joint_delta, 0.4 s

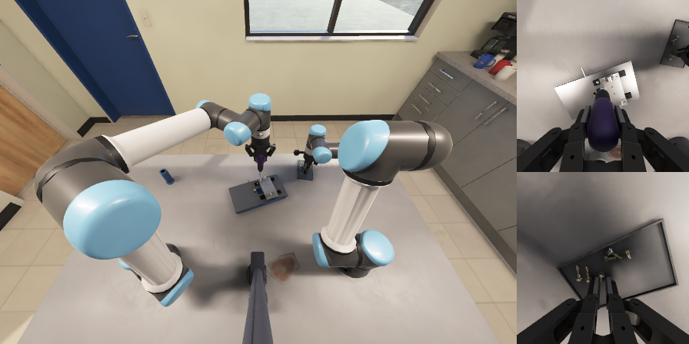R joints -1 19 119 133 91 124, 545 -300 790, -9 -1 -100, 81 -58 -7, 8. L joints 35 11 92 104 89 35, 448 -19 1015, 1 -1 -100, 0 -100 1, 34. Camera -86 -1 1616, 60 -1 -80, -1 -100 0

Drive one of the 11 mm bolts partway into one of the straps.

R500491534571496495501 L500501503504500500491
